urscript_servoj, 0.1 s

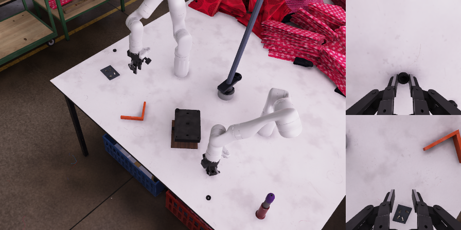R joints -23 11 -7 123 1 45 118, 351 -418 169, 0 0 -100, 98 21 0, 37. L joints -29 58 -57 107 62 54 139, 497 284 27, 0 0 -100, 31 95 0, 24. Camera 1298 722 1573, -47 -42 -78, -69 72 3
servoj([-0.4043, 0.1961, -0.1148, 2.1549, 0.0227, 0.7918, 2.0555]) # right
rq_move(144) # right
servoj([-0.4980, 1.0042, -0.9965, 1.8590, 1.0739, 0.9367, 2.4308]) # left
rq_move(183) # left

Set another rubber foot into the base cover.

servoj([-0.5048, 0.2226, -0.0480, 2.1608, 0.0192, 0.7580, 2.1027]) # right
rq_move(201) # left
